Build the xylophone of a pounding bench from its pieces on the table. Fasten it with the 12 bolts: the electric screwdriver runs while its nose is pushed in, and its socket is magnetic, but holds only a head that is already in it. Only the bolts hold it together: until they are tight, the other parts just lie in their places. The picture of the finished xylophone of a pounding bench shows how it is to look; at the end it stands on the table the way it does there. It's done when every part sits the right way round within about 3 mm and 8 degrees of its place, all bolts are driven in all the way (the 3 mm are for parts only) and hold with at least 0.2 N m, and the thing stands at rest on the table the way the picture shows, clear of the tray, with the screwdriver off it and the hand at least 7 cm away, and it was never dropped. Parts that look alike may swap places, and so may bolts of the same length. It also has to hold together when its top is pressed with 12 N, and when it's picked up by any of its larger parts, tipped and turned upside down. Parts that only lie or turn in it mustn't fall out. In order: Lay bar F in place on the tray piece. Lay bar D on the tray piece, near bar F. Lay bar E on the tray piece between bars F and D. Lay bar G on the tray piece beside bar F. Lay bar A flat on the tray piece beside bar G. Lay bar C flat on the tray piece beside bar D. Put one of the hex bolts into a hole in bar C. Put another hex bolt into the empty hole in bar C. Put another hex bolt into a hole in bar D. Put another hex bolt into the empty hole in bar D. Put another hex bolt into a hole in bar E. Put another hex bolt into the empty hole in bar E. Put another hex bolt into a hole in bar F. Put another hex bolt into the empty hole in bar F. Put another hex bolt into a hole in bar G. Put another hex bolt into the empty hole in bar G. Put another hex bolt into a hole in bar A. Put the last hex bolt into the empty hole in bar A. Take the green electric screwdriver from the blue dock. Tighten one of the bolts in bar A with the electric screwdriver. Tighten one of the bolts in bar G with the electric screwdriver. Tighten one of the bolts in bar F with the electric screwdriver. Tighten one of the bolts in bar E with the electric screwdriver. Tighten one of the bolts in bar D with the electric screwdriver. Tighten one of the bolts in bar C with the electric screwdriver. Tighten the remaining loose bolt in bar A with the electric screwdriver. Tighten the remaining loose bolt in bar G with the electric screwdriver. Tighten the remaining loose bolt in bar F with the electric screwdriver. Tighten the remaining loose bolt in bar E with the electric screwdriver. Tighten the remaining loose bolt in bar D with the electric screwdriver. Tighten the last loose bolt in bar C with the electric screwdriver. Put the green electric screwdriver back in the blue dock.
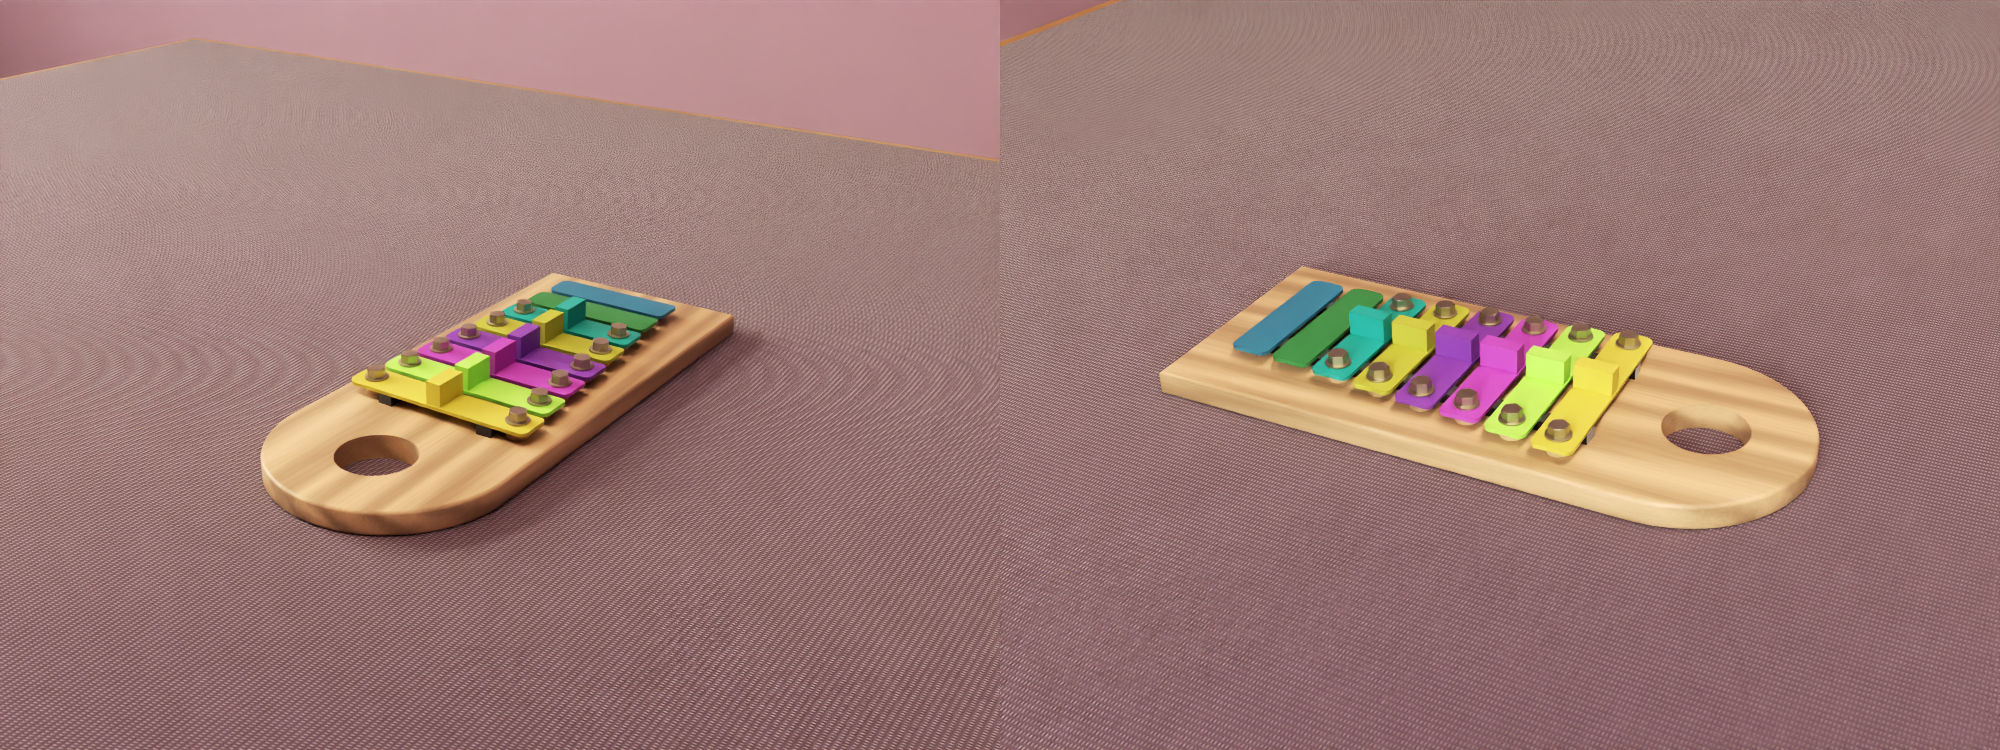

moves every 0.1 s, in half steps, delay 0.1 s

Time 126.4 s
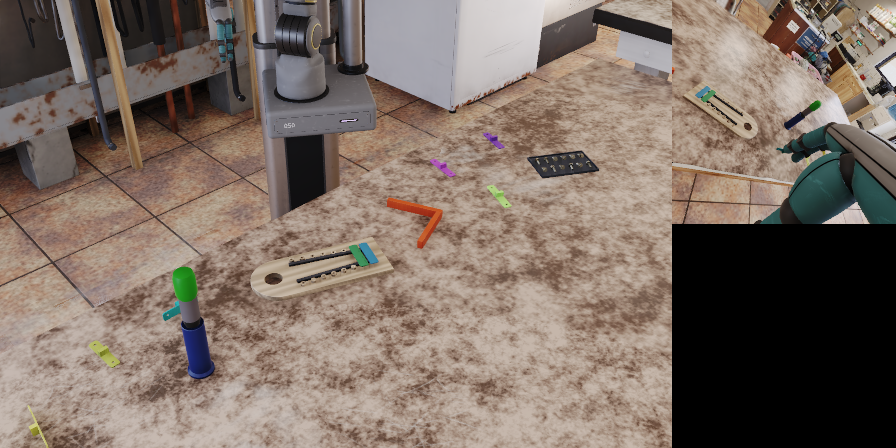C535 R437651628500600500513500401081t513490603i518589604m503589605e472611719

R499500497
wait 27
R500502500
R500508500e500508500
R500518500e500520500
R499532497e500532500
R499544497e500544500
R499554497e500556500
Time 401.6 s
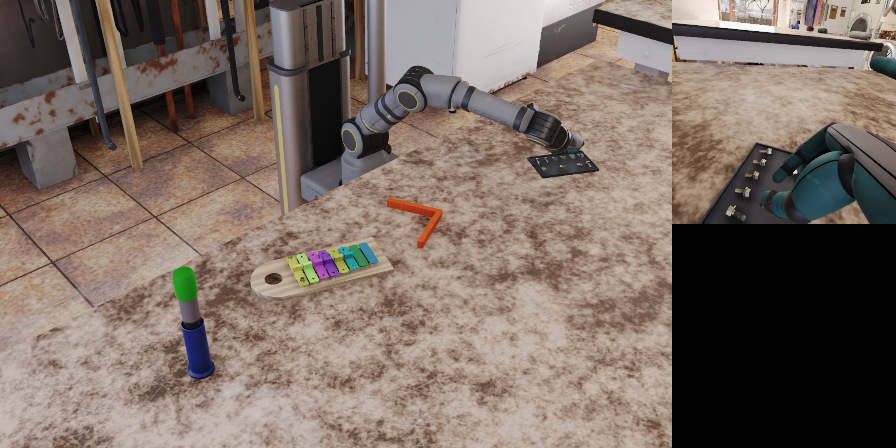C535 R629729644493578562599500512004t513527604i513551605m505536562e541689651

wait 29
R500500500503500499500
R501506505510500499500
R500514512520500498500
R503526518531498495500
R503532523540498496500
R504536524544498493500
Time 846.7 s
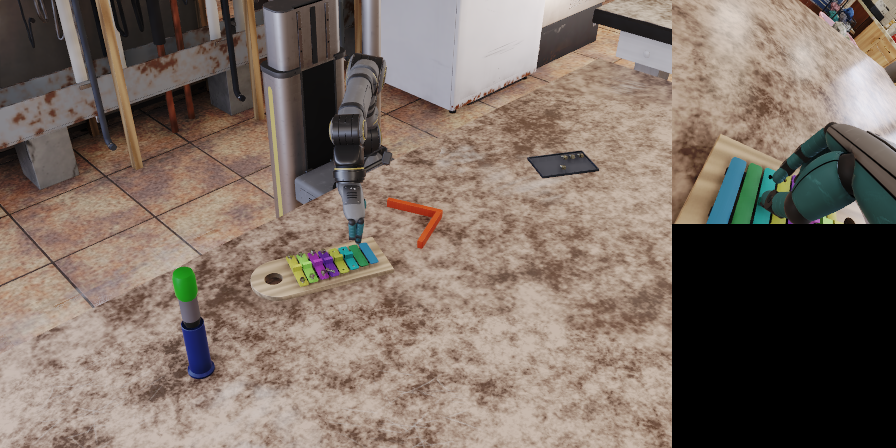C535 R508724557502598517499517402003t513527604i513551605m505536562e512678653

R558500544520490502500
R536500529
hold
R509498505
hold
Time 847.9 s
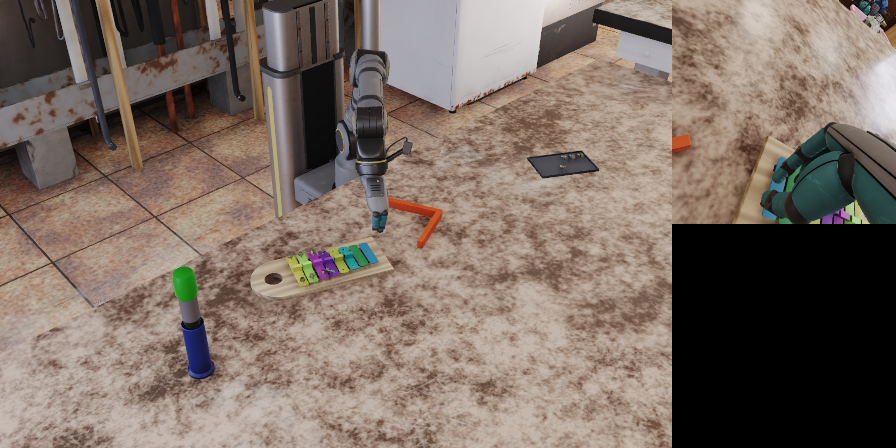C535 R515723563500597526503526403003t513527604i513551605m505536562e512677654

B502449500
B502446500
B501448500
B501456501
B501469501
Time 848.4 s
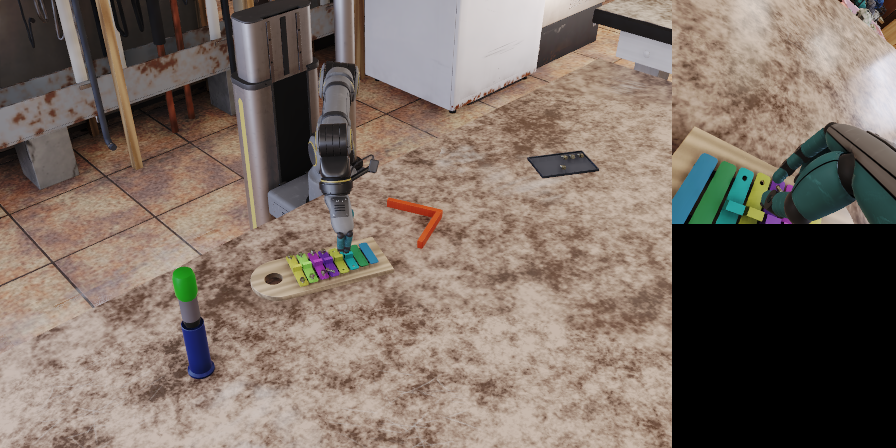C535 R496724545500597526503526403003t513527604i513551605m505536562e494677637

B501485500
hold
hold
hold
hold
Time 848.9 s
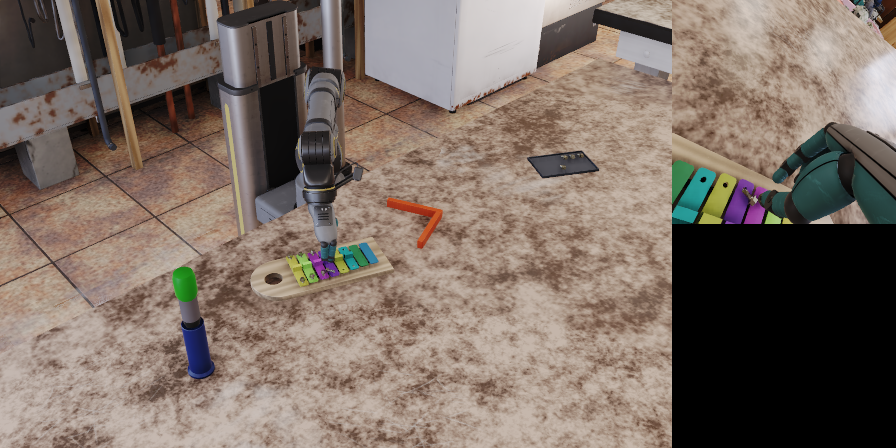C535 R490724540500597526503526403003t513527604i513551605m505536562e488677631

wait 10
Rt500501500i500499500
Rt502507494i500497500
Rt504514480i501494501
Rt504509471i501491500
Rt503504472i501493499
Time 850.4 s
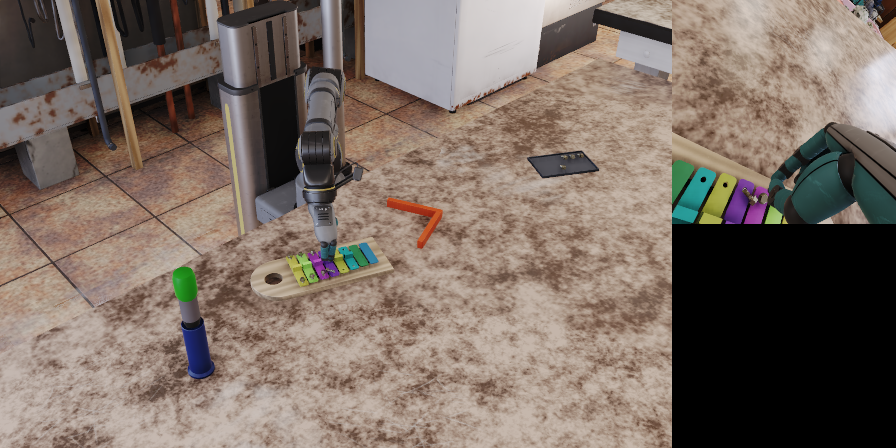C535 R490724540500597526503526403000t516541587i514546606m505536562e488677631

Rt502498482i500496499
Rt501498490
Rt500499496i500498500
Rt500500497
Rt500500498
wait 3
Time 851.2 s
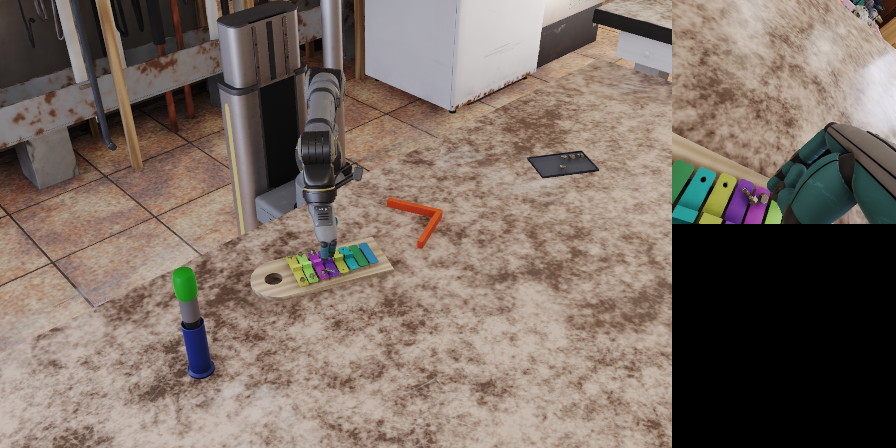C535 R490724540500597526503526403000t518537567i514541605m505536562e488677631

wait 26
R500502500
R500506500
R501510498
R501514498
R501516498
R500516500
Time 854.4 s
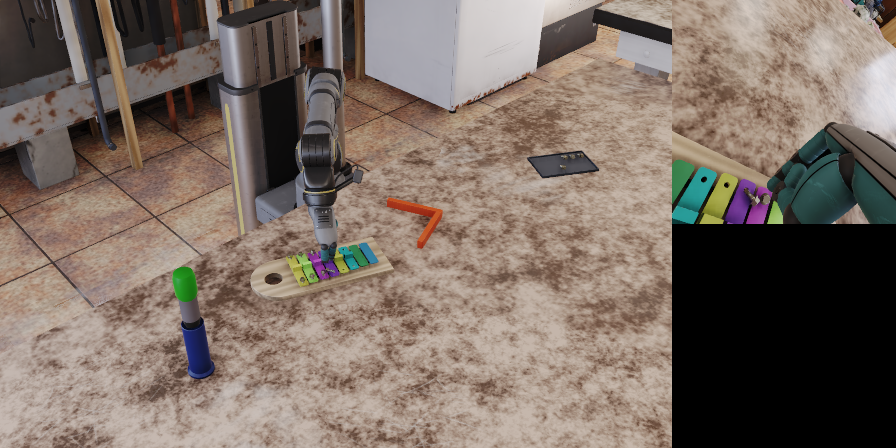C535 R490725540500597526503526403000t518537567i514541605m505536562e488677631

R498514499
R498514499
R499514497502500501500
R501514498
R501514498
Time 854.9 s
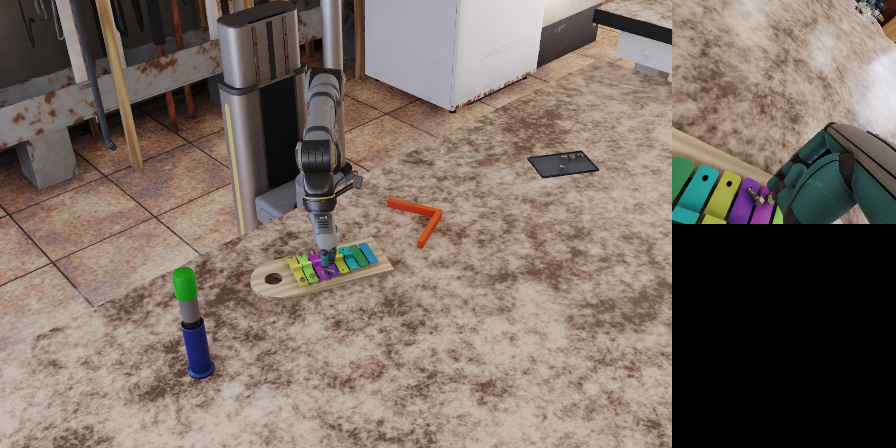C535 R490728540500597526503526404000t518537567i514541605m505536562e488677631

R500516500
R500516500
R501516498
R501514498
R499514497
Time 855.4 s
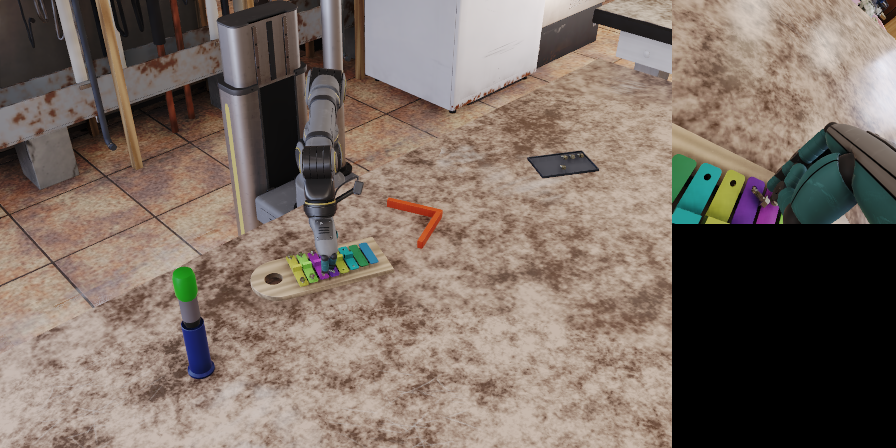C535 R490732539500596526503526404000t518537567i514541605m505536562e488678631

R498512499
R498512499
R499510502
hold
R499502506
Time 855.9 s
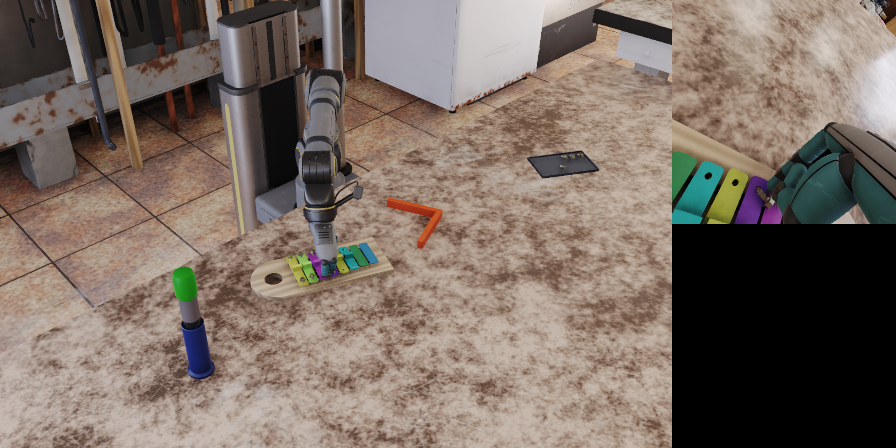C535 R490734539500596527503527404000t518537567i514541605m505536562e488678630

R499500506
R498500508
R498500508
R498500508
R499500509
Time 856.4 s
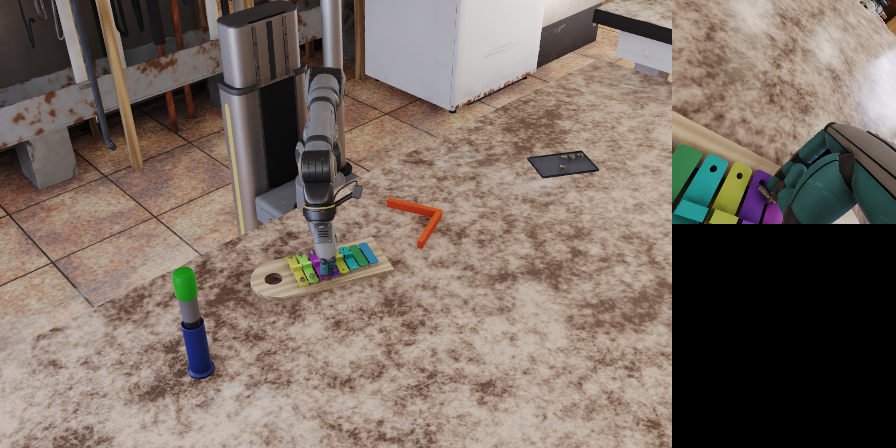C535 R489734541500596527503526404000t518537567i514541605m505536562e488677632

R500500507
R502500508
hold
R501498505
hold
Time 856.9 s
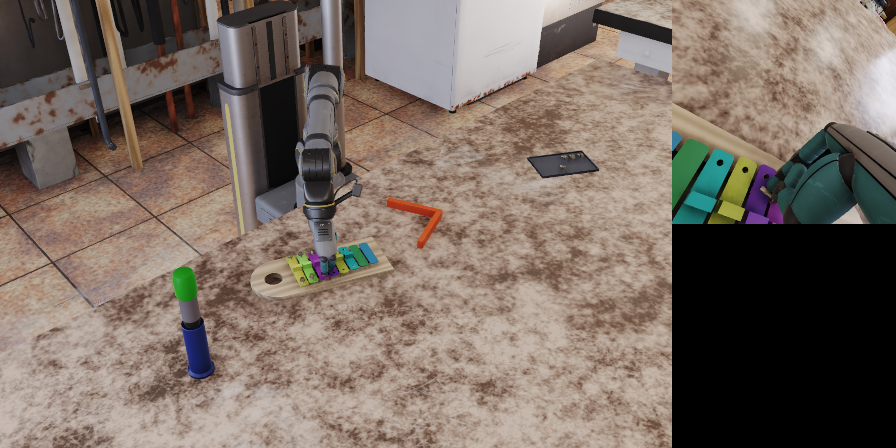C535 R489734542500596526503526404000t518537567i514541605m505536562e487676633

hold
hold
hold
R500500500
hold
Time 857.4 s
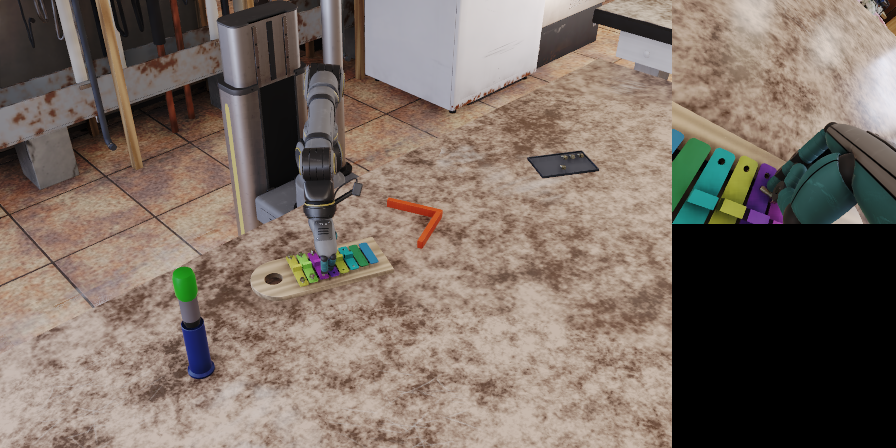C535 R490734543500596526503526404000t518537567i514541605m505536562e487676634

hold
hold
hold
hold
hold
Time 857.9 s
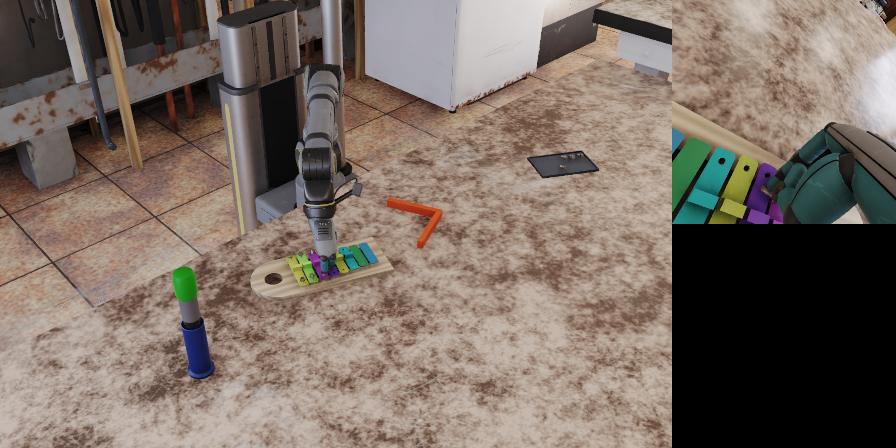C535 R490734543500596526503526404000t518537567i514541605m505536562e487676634

hold
hold
hold
hold
hold
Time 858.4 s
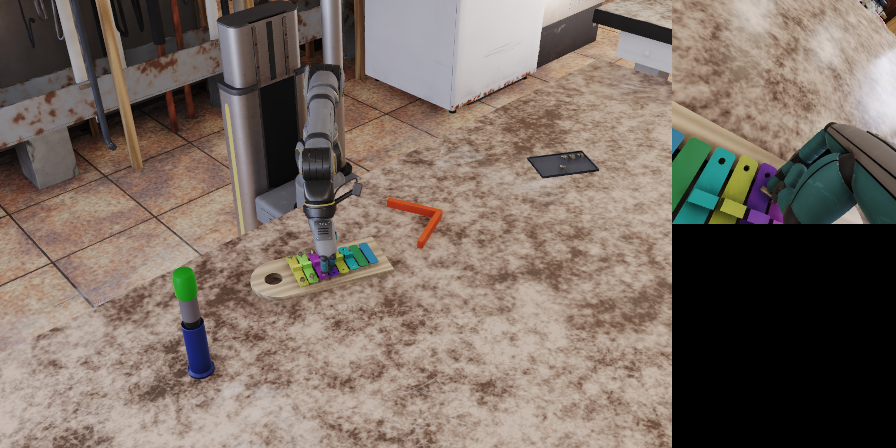C535 R490734543500596526503526404000t518537567i514541605m505536562e487676634

hold
hold
hold
hold
hold
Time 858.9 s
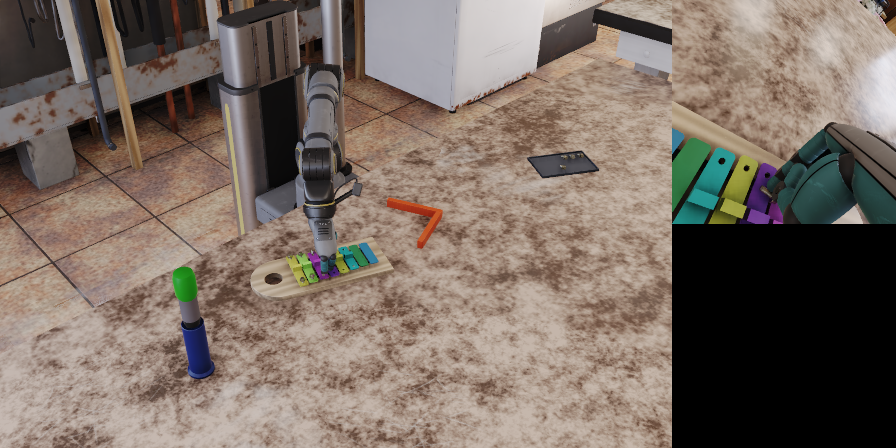C535 R490734543500596526503526404000t518537567i514541605m505536562e487676634

hold
hold
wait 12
R503496499
R504492498499500502500
R503490499
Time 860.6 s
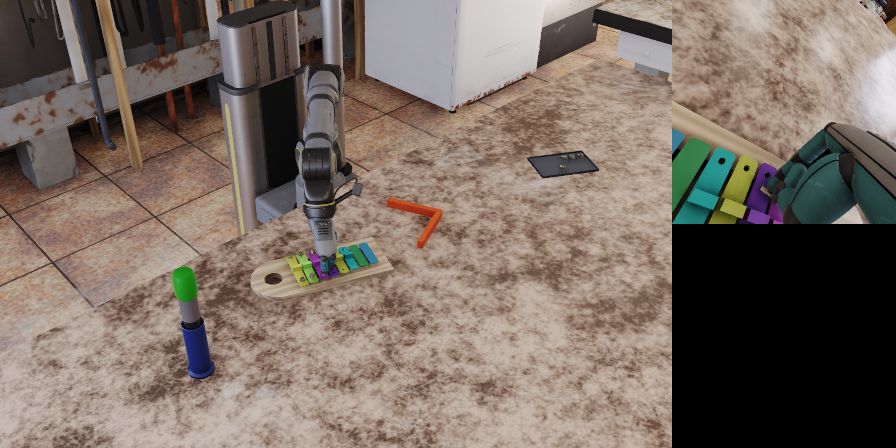C535 R490734543500596527503527404000t518537567i514541605m505536562e487676634

R502488501
R500488504
R499488506
R497490510
R496494511
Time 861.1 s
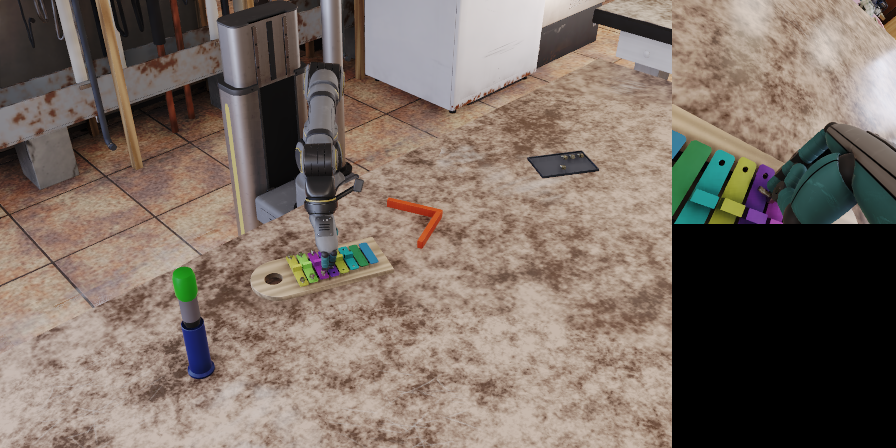C535 R490732544499597526503526403000t518537567i514541605m505536562e487676635

R495496513
R492500514
R493502512
R495502509
R497506505
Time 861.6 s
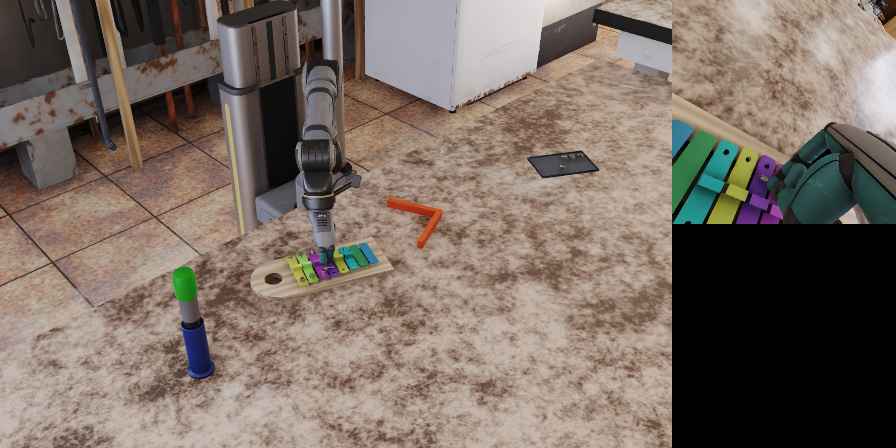C535 R489731546499597526503526403000t518537567i514541605m505536562e486675638

R499508502
R498508499
R498508499
R500508500
R500508500
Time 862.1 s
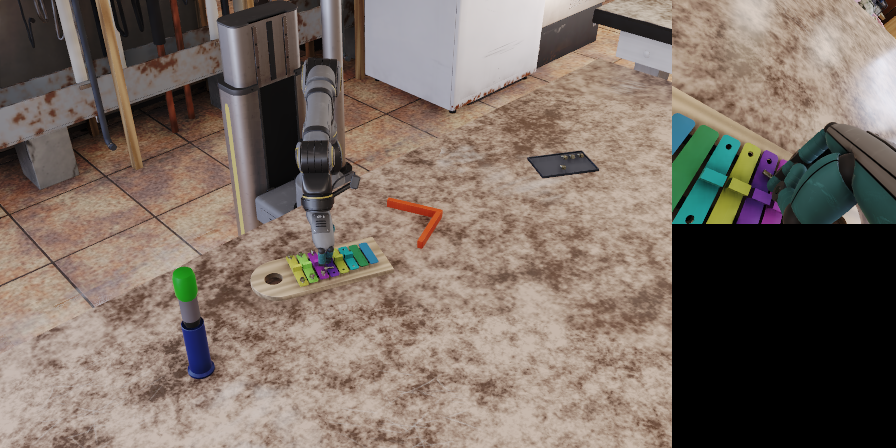C535 R488733547499597526503526403000t518537567i514541605m505536562e486675638

R501508498
hold
R500504496
R501502494
R500502493
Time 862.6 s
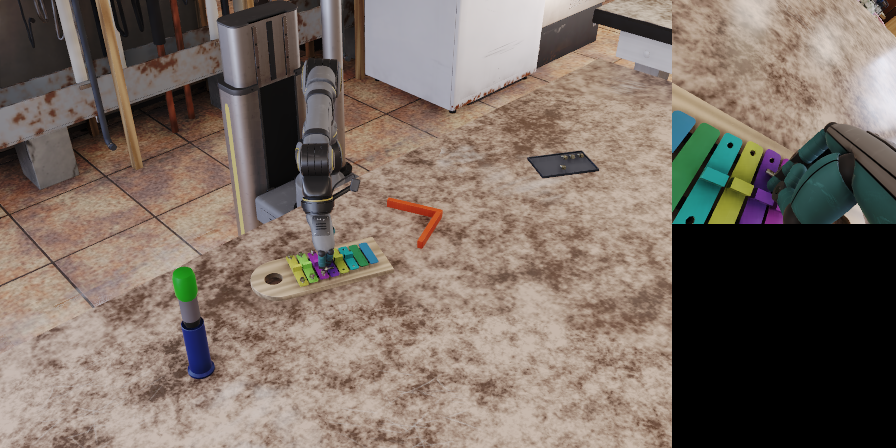C535 R488734546499597526503526404000t518537567i514541605m505536562e486675637

R500500493
R500500493
R501500491
R502500492
R502500492
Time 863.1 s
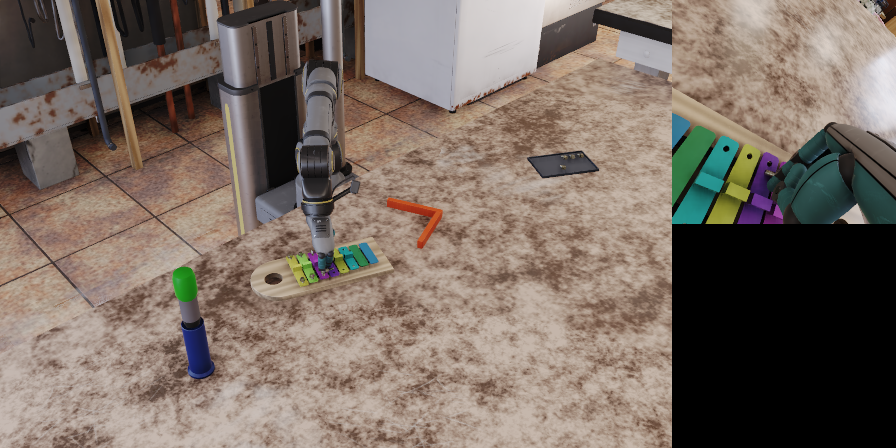C535 R488734545499597526503526404000t518537567i514541605m505536562e486675636

R501500494
hold
hold
hold
hold
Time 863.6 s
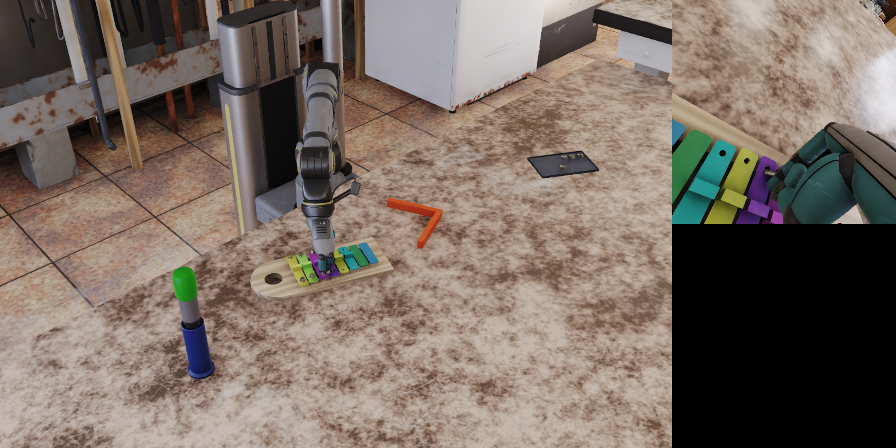C535 R488734544499597526503526404000t518537567i514540605m505536562e487676635

hold
hold
hold
hold
hold
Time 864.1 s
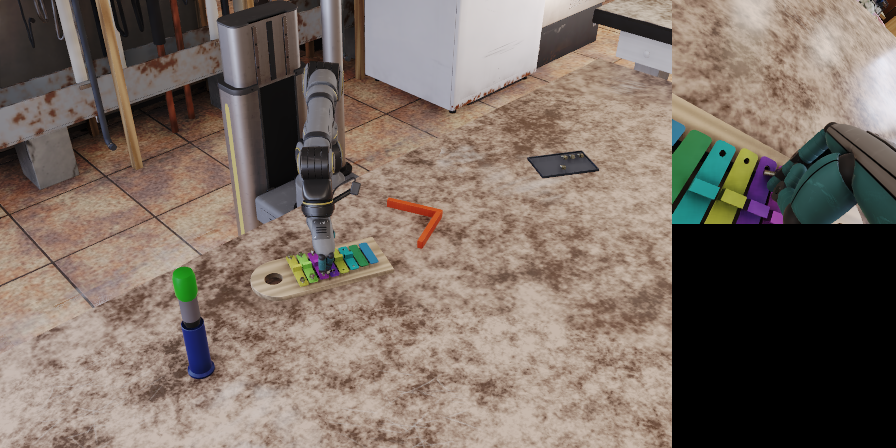C535 R488734544499597526503526403000t518537567i514540605m505536562e487676635

hold
hold
hold
hold
hold
